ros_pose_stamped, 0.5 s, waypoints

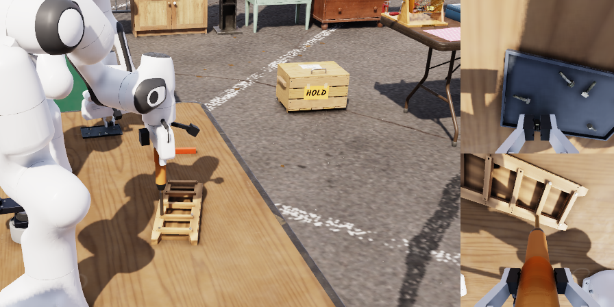R 359 -41 217, 0 0 -100, 5 -100 0, 34. L 290 677 27, 0 0 -100, -97 -26 0, 6. Camera 110 -1511 940, 26 86 -43, 96 -28 2
right_pose: {position: {x: 0.3592, y: -0.0411, z: 0.2173}, orientation: {x: -1.000, y: -0.026, z: -0.002, w: 0.000}}
right_gripper: {position: 0.0345}
left_pose: {position: {x: 0.2899, y: 0.6773, z: 0.0265}, orientation: {x: 0.793, y: -0.610, z: 0.001, w: 0.002}}
left_gripper: {position: 0.0061}

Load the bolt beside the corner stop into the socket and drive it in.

right_pose: {position: {x: 0.3580, y: -0.0418, z: 0.2128}, orientation: {x: -1.000, y: -0.026, z: -0.003, w: 0.001}}
right_gripper: {position: 0.0000}
left_pose: {position: {x: 0.2770, y: 0.6681, z: 0.0178}, orientation: {x: 0.793, y: -0.610, z: 0.001, w: 0.001}}
left_gripper: {position: 0.0001}
